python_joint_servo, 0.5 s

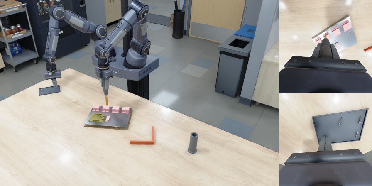R joints 6 50 -15 101 -17 26 128, 456 -297 15, 0 0 -100, 80 -60 0, 2. L joints 0 27 3 106 -27 50 13, 446 214 190, 2 -2 -100, 13 99 -1, 31. Torso joints 533. Base. Camera 1390 1195 1007, -67 -51 -54, -60 80 -2
right.servo_j([0.097, 0.871, -0.267, 1.762, -0.305, 0.447, 2.229])
right.gripper.move(0.002)
left.servo_j([0.002, 0.465, 0.057, 1.852, -0.475, 0.881, 0.224])
left.gripper.move(0.031)
torso.move(0.533)
base.move(0.000, 0.000, 0.000)

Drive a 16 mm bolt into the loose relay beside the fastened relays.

right.servo_j([0.095, 0.867, -0.268, 1.763, -0.304, 0.452, 2.228])
right.gripper.move(0.000)
left.servo_j([-0.002, 0.460, 0.059, 1.842, -0.471, 0.903, 0.221])
left.gripper.move(0.000)
